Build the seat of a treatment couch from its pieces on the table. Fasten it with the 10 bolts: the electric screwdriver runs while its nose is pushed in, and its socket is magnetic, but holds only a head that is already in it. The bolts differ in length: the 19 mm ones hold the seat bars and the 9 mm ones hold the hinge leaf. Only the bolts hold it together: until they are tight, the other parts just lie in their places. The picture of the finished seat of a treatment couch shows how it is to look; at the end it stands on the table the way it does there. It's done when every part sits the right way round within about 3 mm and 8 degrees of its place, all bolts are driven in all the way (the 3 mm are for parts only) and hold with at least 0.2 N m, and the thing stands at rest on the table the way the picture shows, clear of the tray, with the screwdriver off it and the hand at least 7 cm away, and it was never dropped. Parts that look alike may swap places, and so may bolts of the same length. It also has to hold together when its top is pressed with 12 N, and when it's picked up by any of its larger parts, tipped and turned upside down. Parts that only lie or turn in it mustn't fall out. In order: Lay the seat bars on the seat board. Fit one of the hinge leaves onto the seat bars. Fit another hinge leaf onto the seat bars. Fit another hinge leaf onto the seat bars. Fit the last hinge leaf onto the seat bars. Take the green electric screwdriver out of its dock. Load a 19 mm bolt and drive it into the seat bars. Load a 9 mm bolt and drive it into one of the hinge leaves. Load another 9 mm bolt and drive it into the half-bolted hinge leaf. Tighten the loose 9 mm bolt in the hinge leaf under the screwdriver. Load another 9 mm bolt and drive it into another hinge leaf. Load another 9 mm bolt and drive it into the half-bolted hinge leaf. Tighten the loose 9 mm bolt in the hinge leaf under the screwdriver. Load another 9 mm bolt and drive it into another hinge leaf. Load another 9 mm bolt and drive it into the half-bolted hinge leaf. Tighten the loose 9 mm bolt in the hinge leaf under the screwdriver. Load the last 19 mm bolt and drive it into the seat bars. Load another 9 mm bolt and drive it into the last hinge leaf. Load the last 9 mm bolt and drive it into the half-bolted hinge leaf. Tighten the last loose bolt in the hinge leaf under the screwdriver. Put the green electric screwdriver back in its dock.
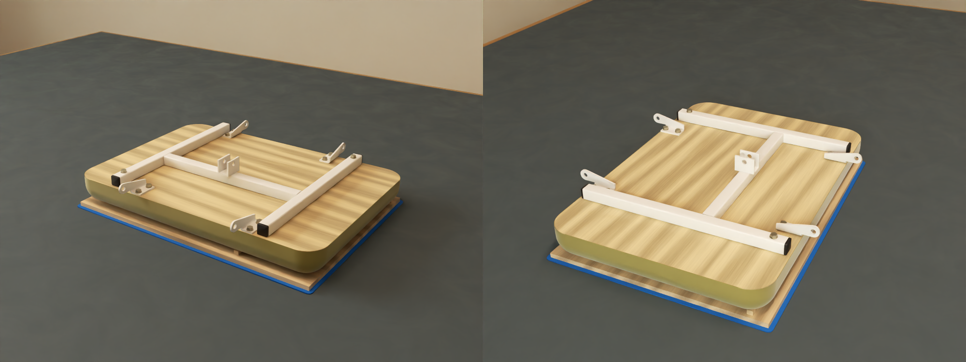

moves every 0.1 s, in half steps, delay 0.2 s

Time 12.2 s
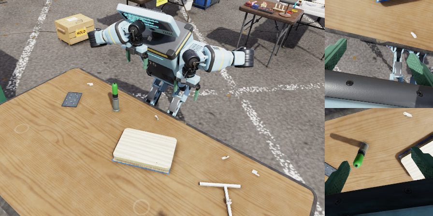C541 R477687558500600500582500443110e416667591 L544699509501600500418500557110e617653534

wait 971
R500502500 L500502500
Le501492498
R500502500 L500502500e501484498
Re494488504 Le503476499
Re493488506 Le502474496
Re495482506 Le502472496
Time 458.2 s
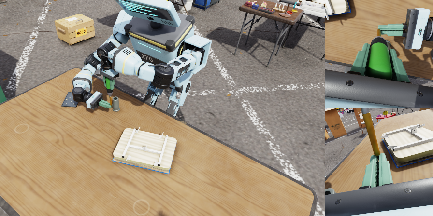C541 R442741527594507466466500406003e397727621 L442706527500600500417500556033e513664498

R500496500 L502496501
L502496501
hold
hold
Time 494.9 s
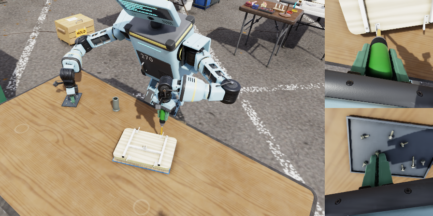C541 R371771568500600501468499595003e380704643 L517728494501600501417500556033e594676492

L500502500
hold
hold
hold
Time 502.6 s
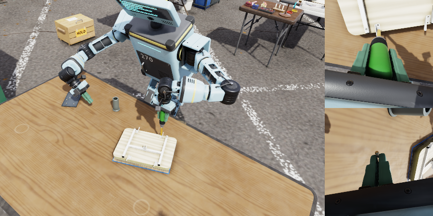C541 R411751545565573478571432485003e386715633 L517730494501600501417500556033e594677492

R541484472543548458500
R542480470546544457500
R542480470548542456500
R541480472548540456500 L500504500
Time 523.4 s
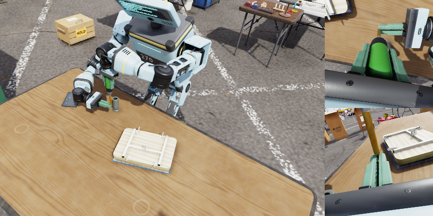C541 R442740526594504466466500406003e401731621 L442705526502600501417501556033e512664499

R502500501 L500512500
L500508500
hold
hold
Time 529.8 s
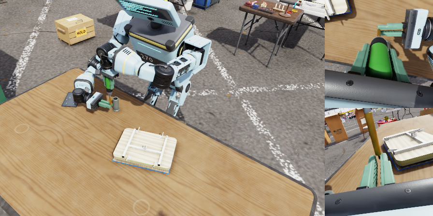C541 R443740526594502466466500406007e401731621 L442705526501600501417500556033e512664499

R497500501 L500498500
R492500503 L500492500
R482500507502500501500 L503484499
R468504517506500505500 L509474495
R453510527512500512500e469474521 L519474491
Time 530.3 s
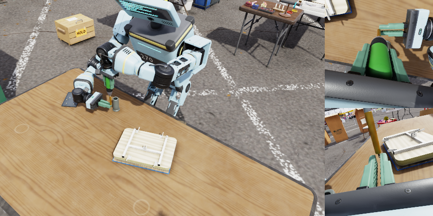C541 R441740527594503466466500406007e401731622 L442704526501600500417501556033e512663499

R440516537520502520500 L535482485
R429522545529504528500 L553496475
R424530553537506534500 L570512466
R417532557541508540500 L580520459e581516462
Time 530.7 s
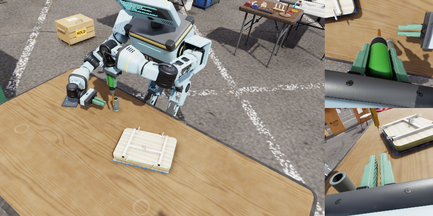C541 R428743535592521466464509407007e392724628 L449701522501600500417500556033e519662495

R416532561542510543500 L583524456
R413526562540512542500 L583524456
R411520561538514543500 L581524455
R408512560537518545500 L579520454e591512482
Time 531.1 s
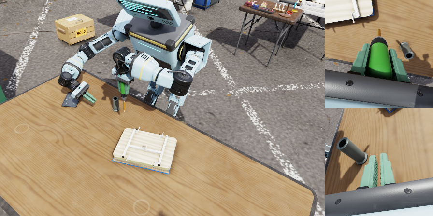C541 R409750548577558472452524416007e383711638 L467706513501600500417500556033e538666487

R410510560537520545500 L579522456
R411510563532520545500 L580522459
R412512564531522544500e486454536 L583522461
R412520564528524545500 L585524461
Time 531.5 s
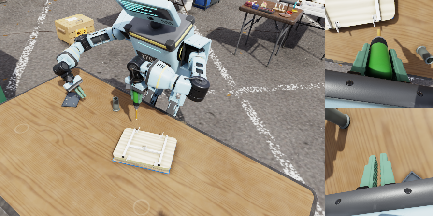C541 R389752561548586482432524431007e378700646 L485711504500600500417500556033e558670484

R414526560526524545500 L583522456
R423536555523522541500 L581522457
R434546545517518536500 L575522464
R451550535512512527500 L565522472
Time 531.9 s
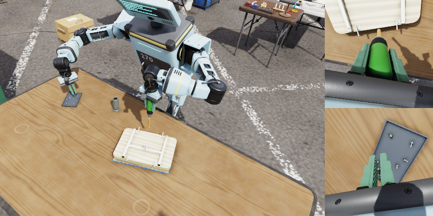C541 R370758574515599494415510449007e377694652 L504717495500600500417500556033e579673487

R470542524508508517500 L548520480
R484532511503504508500 L533518486e534498513
R495520502500502504500 L517512492
R498510499 L503506497
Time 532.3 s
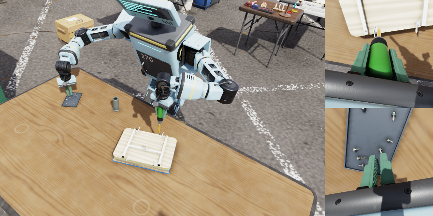C541 R363766579501600500411501455007e377696654 L514721490501600501417500556033e590675490

R500504500500500500500
L500498500
R500500500
hold
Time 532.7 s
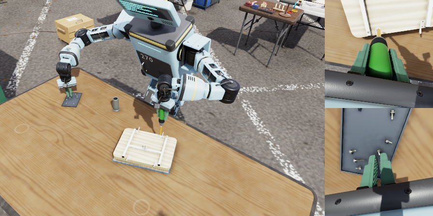C541 R362769580500600500410500456007e377697653 L516723490501600501417500556033e592674491

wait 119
R500502500
R498506499
R498508499
R500510500
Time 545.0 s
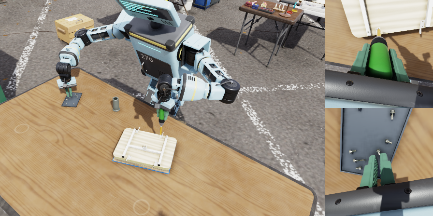C541 R362769579500600500410500456007e378697653 L516723490501600501417500556033e592674491

R503508499
R501506498
hold
hold
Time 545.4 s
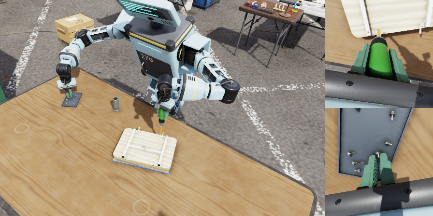C541 R362771579500600500410500456007e378698653 L516723490501600501417500556033e592674491

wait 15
R500500500500500500503
R500500500500500500503
R500500500500500500496
hold
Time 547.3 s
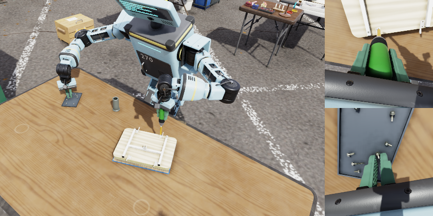C541 R362771579500600500410500456010e378698652 L516723490501600501417500556033e592674491

hold
hold
hold
hold
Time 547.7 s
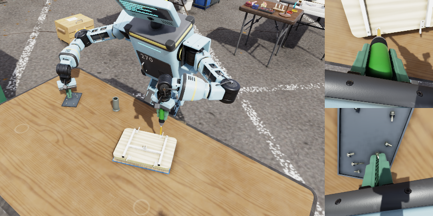C541 R362771579500600500410500456003e378698652 L516723490501600501417500556033e592674491

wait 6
R500500500500500500505
hold
hold
hold
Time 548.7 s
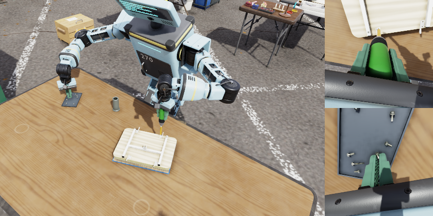C541 R362771579500600500410500456006e378698652 L516723490501600501417500556033e592674491

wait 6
R499500502500500500503
R499500502500500500503
hold
hold
hold
hold
R500500500500500500503
R500500500500500500503
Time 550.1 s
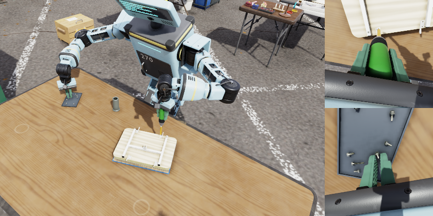C541 R362771579500600500410500456008e378698653 L516723490501600501417500556033e592674491

R500500500500500500495
hold
hold
hold
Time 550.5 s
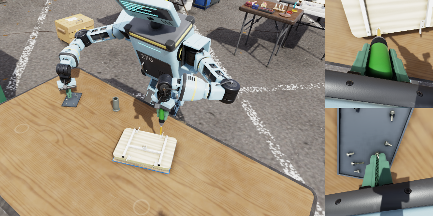C541 R362771579500600500410500456003e378698653 L516723490501600501417500556033e592674491

hold
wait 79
L502502501
L504506502
L504510502
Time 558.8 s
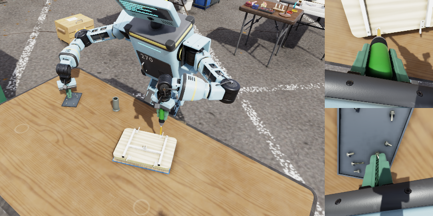C541 R362771579500600500410500456003e378698652 L516723490501600500417500556033e592674491

L502514501
L502514501
L501510503
L499504502
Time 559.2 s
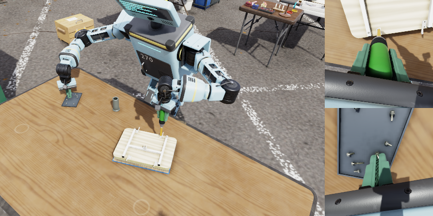C541 R362771579500600500410500456003e378698652 L516726490501600500417500556033e593676492

L497502501
L498502499
L499502497
L501502498
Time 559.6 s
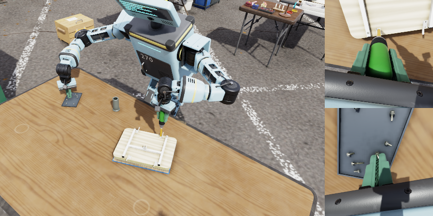C541 R362771579500600500410500456003e378698652 L516727490501600501417500556033e593676492

L500504500
hold
hold
hold
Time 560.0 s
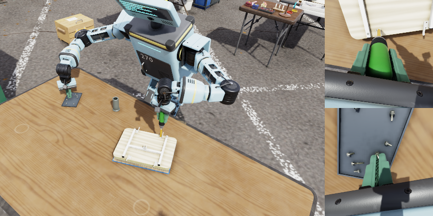C541 R362771579500600500410500456003e378698652 L516728490501600501417500556033e593676492

hold
hold
hold
hold
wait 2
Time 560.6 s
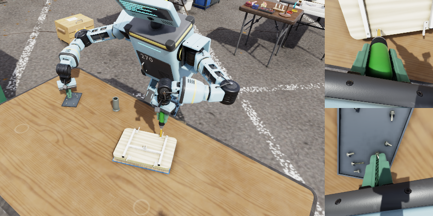C541 R362771579500600500410500456003e378698652 L516728490501600501417500556033e593676492

hold
hold
L500500500
hold
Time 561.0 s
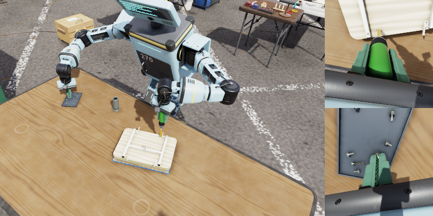C541 R362771579500600500410500456003e378698652 L516728490501600501417500556033e593676492

L500502500
hold
L499500502
hold
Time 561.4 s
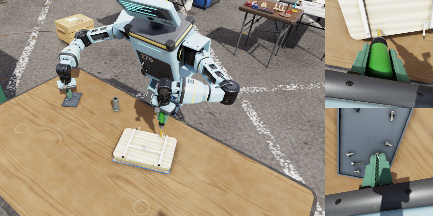C541 R362771579500600500410500456003e378698652 L516729490501600501417500556033e593677492

hold
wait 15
R501496498
R501486498
R507470494499498497500
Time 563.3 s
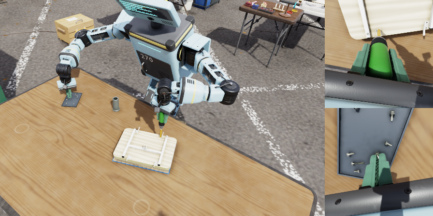C541 R362771579500600500410500456003e378698652 L516729490501600500417501556033e593677492

R516452488497496492500 L500500500
R537442475492490483500e493480497 L501504498
R560442463488484473500 L501506498
R578452454485478465500 L499508497
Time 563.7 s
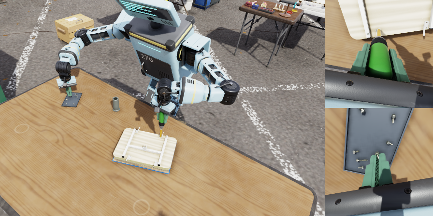C541 R365763577504600498411503454003e377695653 L516729490501600500417501556033e593677492

R587466443481476463500 L499510497
R591482438478476462500
R591490438474476460500 L500508500
R591494438472476459500
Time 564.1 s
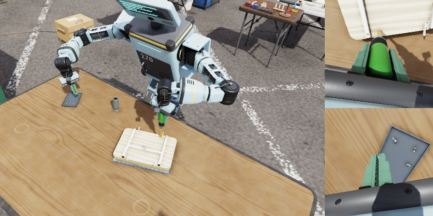C541 R383754566531595489423518438003e377698648 L516730490501600501417500556033e592677492

R592492436471478461500e514536463
R592486436469480462500
R586476435466482463500
R586472435466482463500 L502508501
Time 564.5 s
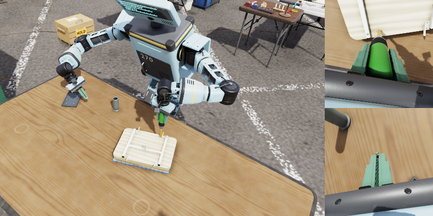C541 R403752553560577479442523422003e380706640 L516730490501600501417501556033e592677492

R591466433465484465500
R590466435464486464500
R585466442464488464500 L501508498
R577472449466492469500e537544462
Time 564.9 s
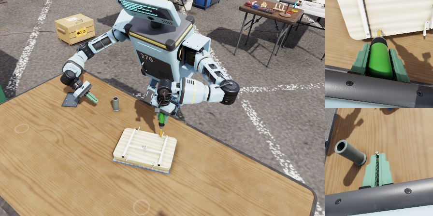C541 R420746540579554472457516411003e385714632 L516730490501600500417500556033e593677492

R568480456473496477500
R551488468483496484500
R530494483491498491500 L500506500
R516502494
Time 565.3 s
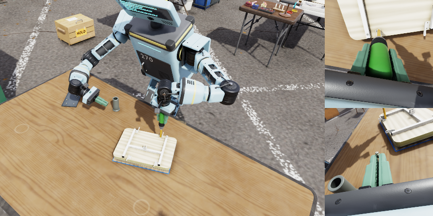C541 R439740528591525468466502406003e395725622 L516730490501600501417500556033e593677492

hold
hold
hold
L500508500
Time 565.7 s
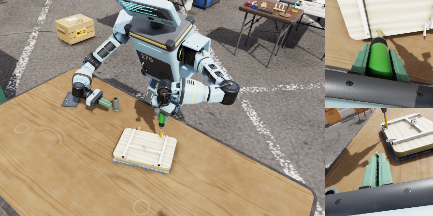C541 R442740527592522468467500406003e396726621 L516730490501600501417500556033e593677492

hold
L500508500
hold
hold
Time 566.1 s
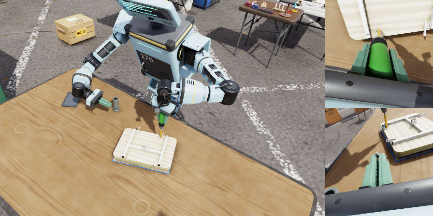C541 R442740527592522468467500406003e396726621 L516730490501600501417501556033e593677492

hold
hold
hold
hold
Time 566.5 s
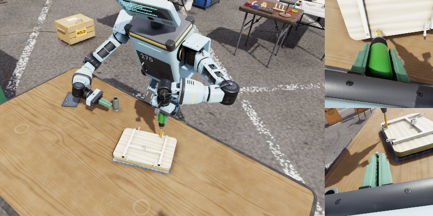C541 R442740527592522468467500406003e396726621 L516730490501600501417501556033e593677492

L501508498
hold
hold
hold
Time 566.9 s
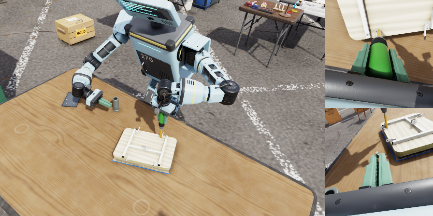C541 R442740527592522468467500406003e396726621 L516730490501600501417500556033e593677492

hold
hold
hold
hold
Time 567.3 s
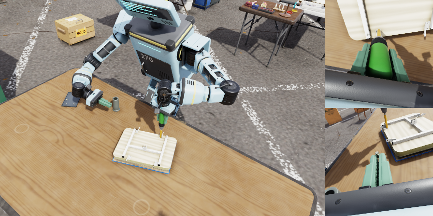C541 R442740527592522468467500406003e396726621 L516731490501600501417500556033e593677492

hold
hold
hold
hold
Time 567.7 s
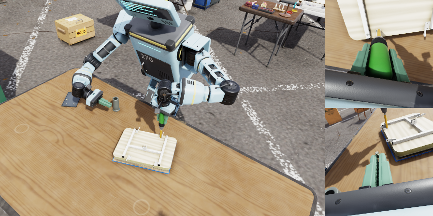C541 R442740527592522468467500406003e396726621 L516731490501600501417500556033e593677492

hold
hold
L500506500
L500504500
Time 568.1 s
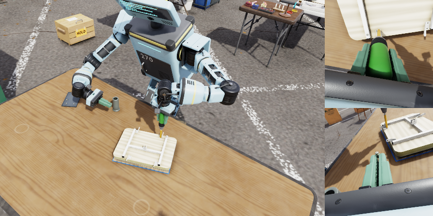C541 R442740527592522468467500406003e396726621 L516731490501600501417500556033e593677492

L500502500
L500500500
L500500500
hold
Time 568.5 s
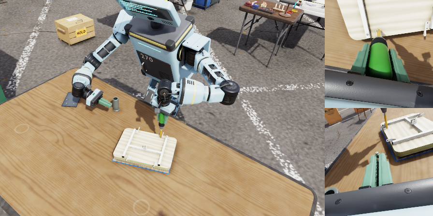C541 R442740527592522468467500406003e396726621 L516730490501600501417500556033e593677492

hold
hold
hold
hold
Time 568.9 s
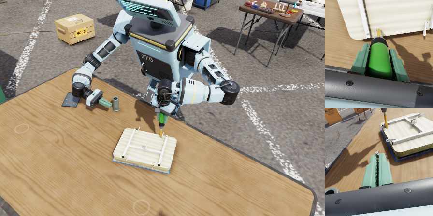C541 R442740527592522468467500406003e396726621 L516730490501600501417500556033e593677492

hold
hold
hold
hold
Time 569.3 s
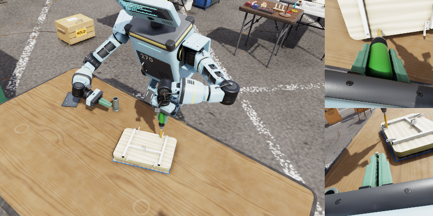C541 R442739527592522468467500406003e396726621 L516730490501600501417500556033e593677492

hold
hold
hold
L500502500
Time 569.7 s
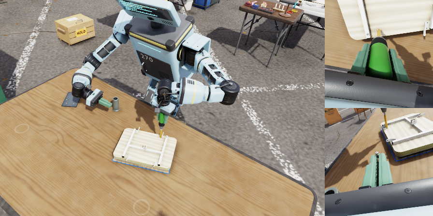C541 R442740527592522468467500406003e396726621 L516730490501600501417500556033e593677492

L500500500
L500496500
L503490503
L505486509
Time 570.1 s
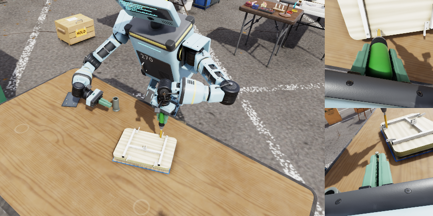C541 R442740527592522468467500406003e396726621 L516730490501600501417500556033e593677492

L504488515
R500500500 L503496519
L501502513
L501506507
